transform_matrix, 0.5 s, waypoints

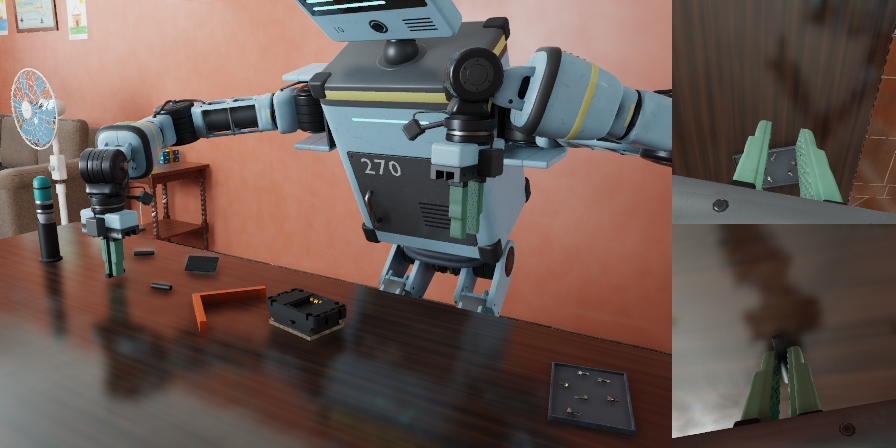R 519 -435 23, 0 1 -100, -11 99 1, 9. L 449 281 197, 0 0 -100, -99 16 0, 24. Base. Camera 1237 604 414, -80 -55 -25, -57 82 -1
right matrix: -0.994 -0.106 -0.001 0.519 -0.106 0.994 0.007 -0.435 0.000 0.007 -1.000 0.023; gripper: 0.009
left matrix: -0.165 -0.986 -0.005 0.449 -0.986 0.165 -0.003 0.281 0.004 0.004 -1.000 0.197; gripper: 0.024
base: 0.000 0.000 0.000

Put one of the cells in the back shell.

right matrix: -0.882 0.471 0.010 0.514 0.470 0.879 0.081 -0.382 0.029 0.076 -0.997 0.087; gripper: 0.000
left matrix: -0.165 -0.986 -0.004 0.449 -0.986 0.165 -0.003 0.281 0.004 0.003 -1.000 0.197
